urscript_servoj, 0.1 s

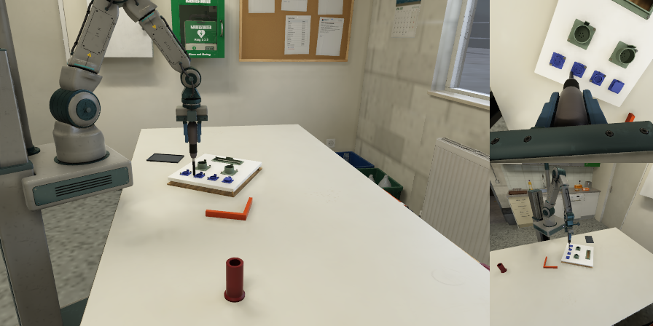R joints -15 21 -29 129 20 34 -87, 433 -65 185, 1 1 -100, 85 -53 0, 34. Torso joints 546. Base. Camera -253 -1186 569, 60 72 -34, 77 -64 2
servoj([-0.2650, 0.3678, -0.5069, 2.2511, 0.3430, 0.5858, -1.5103])
rq_move(175)
set_torso([0.546])
set_base([0.000, 0.000, 0.0000])

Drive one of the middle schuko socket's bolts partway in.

servoj([-0.2691, 0.3792, -0.5080, 2.2495, 0.3338, 0.5799, -1.5065])
rq_move(198)
